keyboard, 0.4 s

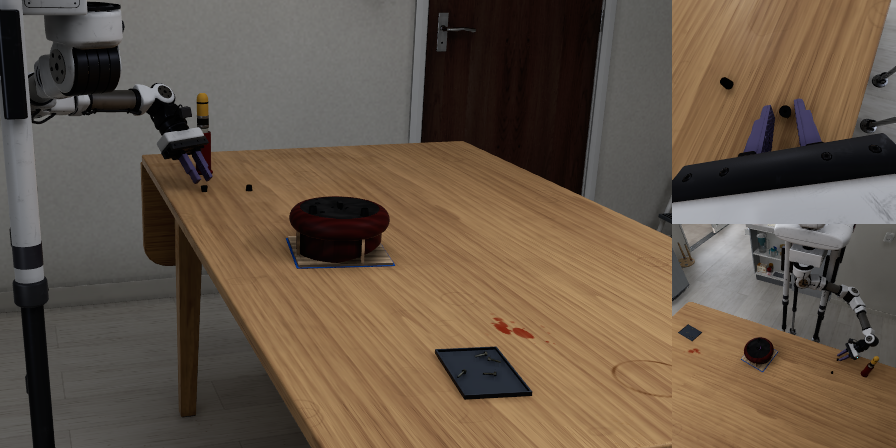R -303 551 2163, 52 72 -45, -65 0 -76, 26. Base. Camera 1347, 1 29 96, 100 -3 0

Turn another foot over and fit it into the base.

> d2 f14
